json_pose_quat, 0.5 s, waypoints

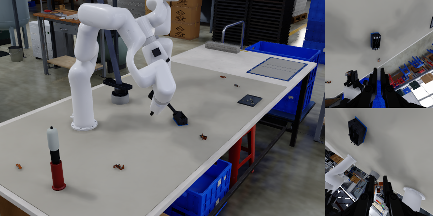R 397 -186 135, -52 52 -68, -13 -83 -54, 18. L 314 -28 249, 50 7 -86, 49 80 35, 7. Camera 1234 -1351 788, -52 75 -41, 82 58 2
{"right": {"position": [0.397, -0.186, 0.135], "rotation": [0.291, -0.915, -0.019, 0.278], "gripper": 0.018}, "left": {"position": [0.314, -0.028, 0.249], "rotation": [0.236, 0.295, 0.919, 0.117], "gripper": 0.007}}

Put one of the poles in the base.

{"right": {"position": [0.362, -0.114, 0.147], "rotation": [0.384, -0.835, 0.149, 0.365], "gripper": 0.000}, "left": {"position": [0.297, -0.088, 0.213], "rotation": [0.315, 0.390, 0.853, 0.147], "gripper": 0.009}}
